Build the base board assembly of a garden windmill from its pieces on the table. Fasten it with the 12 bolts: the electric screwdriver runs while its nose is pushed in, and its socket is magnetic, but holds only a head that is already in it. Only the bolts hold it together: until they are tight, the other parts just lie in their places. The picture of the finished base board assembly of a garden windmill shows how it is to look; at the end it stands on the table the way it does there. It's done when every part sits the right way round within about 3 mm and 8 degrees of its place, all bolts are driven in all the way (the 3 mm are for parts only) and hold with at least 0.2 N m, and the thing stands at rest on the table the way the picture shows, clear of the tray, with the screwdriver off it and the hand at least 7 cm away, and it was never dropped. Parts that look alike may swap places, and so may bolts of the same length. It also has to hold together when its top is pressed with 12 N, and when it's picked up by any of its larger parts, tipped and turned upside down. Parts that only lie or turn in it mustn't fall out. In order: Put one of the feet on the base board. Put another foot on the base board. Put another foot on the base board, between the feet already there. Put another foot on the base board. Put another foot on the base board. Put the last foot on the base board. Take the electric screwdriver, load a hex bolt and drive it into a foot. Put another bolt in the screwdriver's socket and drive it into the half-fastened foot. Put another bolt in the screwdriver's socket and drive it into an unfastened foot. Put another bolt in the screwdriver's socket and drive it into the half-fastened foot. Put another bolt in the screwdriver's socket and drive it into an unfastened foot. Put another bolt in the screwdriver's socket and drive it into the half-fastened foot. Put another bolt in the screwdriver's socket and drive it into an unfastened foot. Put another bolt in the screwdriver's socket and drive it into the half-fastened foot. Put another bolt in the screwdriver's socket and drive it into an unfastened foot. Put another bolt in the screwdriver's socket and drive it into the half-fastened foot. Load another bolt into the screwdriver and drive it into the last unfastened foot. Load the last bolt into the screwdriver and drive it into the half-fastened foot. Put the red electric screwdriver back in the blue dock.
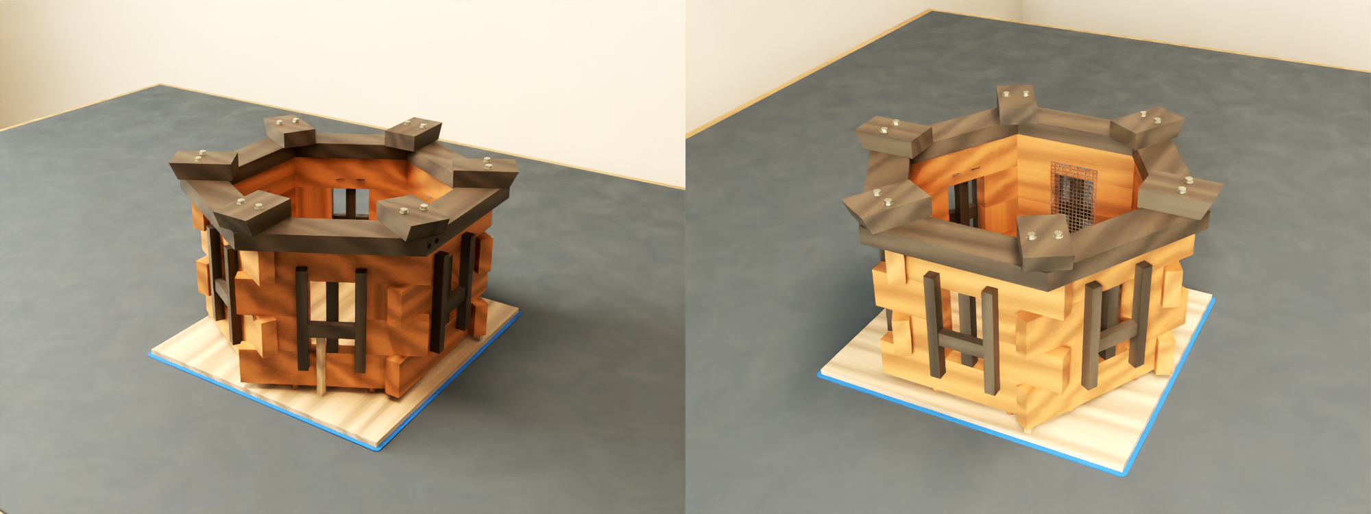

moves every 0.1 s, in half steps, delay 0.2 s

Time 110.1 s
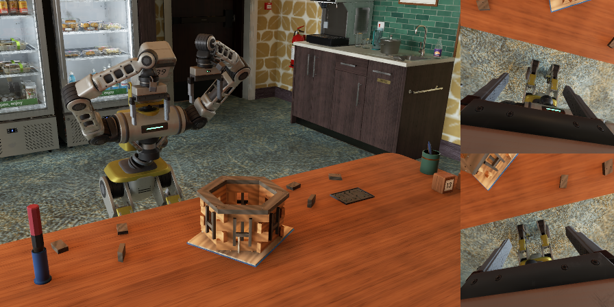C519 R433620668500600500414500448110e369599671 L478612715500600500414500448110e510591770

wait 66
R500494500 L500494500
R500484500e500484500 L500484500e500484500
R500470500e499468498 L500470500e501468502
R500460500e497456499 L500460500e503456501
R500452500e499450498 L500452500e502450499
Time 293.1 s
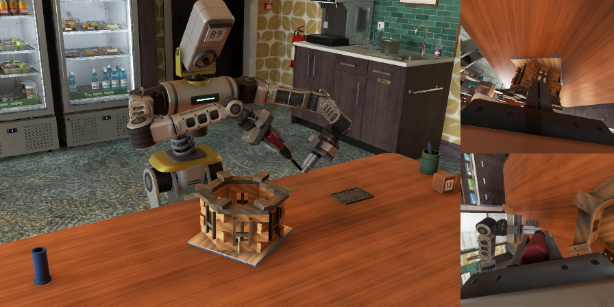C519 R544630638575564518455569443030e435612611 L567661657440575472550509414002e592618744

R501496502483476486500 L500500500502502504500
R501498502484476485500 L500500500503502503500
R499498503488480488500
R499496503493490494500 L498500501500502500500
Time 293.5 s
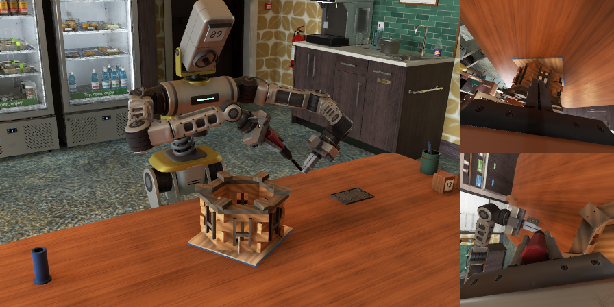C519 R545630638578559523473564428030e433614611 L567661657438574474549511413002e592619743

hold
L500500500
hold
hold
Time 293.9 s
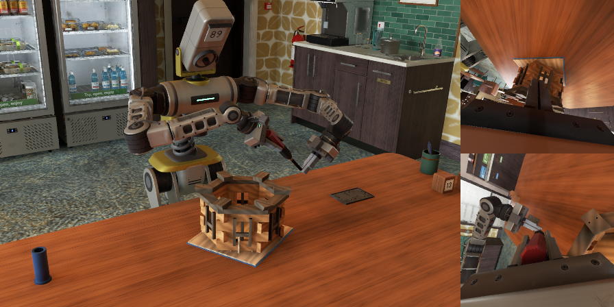C519 R544630638578557525480561423030e433616611 L566661657438574476548511413002e592619742

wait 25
L500500500500500500515
L500502500500500500510
hold
hold
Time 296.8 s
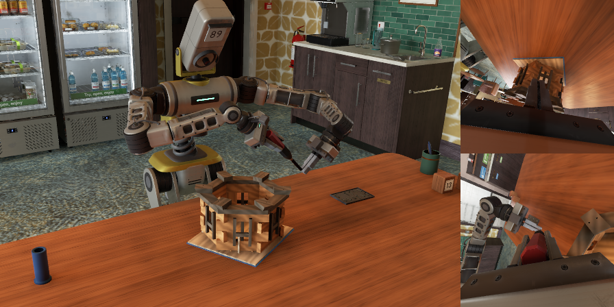C519 R544630639578557525480561423030e433616611 L567661657438574476548511413016e592619742

hold
L503496501
L506492504
R497496499 L518490510498504496500
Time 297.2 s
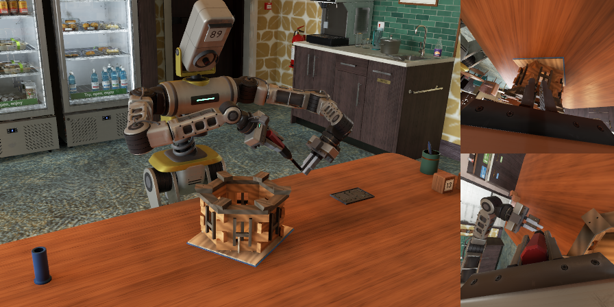C519 R544630639578557526481561423030e433616611 L567661657438574476548512413012e592619742

R496490500496500502500 L531490519496510491500
R491476500493502508500 L542496529491518484500
R485462500489502518500 L553506539487526477500
R482446504482502528500 L562520549485534472500
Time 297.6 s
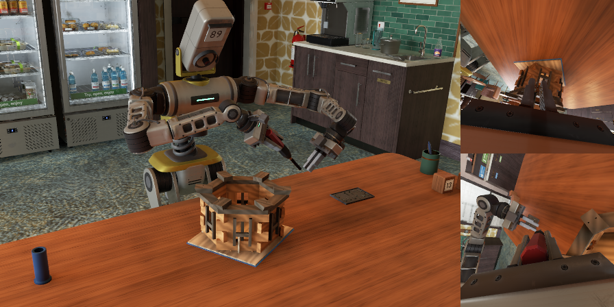C519 R544629638577559524479559422030e433615611 L572659660440577477543507410012e592618743

R479436507476502535500 L564530554483540468500
R478438510472502539500 L564536554485544467500
R476444511471504542500 L563538555487546466500
R476458511470504540500 L560542554489546467500
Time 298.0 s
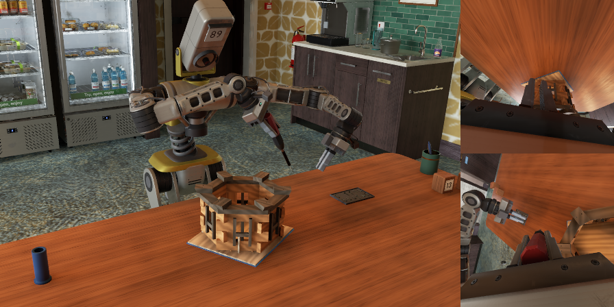C519 R539617639561578513466540415030e439599612 L585664670452586482517489402012e592616749

R480472514473504537500 L558544555490548469500
R483486512478504530500 L558546555493550470500
R488496508484502523500 L557548553495550469500
R493502503491500513500 L556550549497550470500
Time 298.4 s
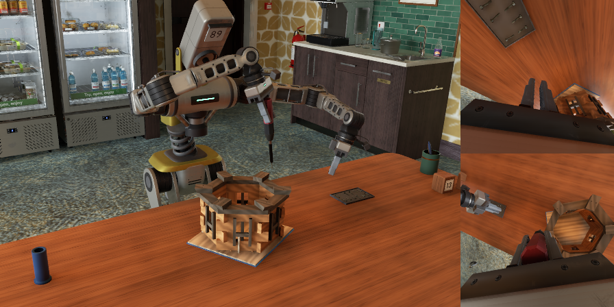C519 R535609642535593493456510411030e451581620 L599674682469594488477481405012e591616756

R496506502 L554550550500550471500
R498504501498500501500 L550552547502550475500
L547554545503546477500
L540550534504538480500
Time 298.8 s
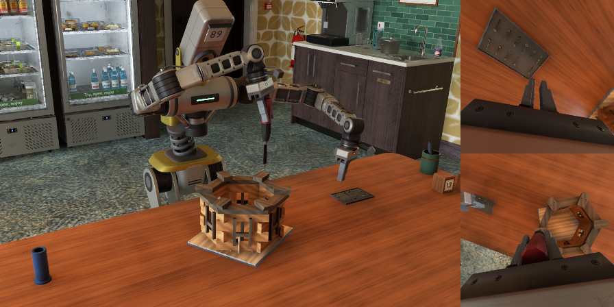C519 R533610643527596487455501410030e455577624 L611685694487599496440488421012e590616760

L529542524504528485500e500500500
L515532513502518490500
L507518506500508496500
L501510502
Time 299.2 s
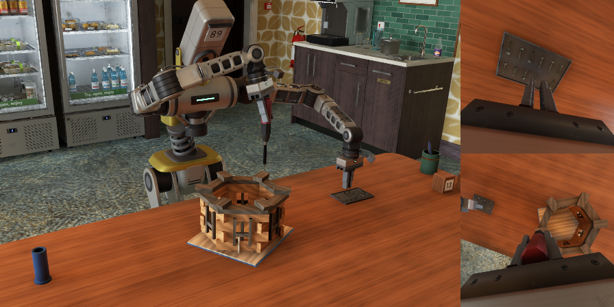C519 R533610643527596487455500411030e455577624 L619695700499600500420499440012e589617762

L500504500
hold
hold
hold
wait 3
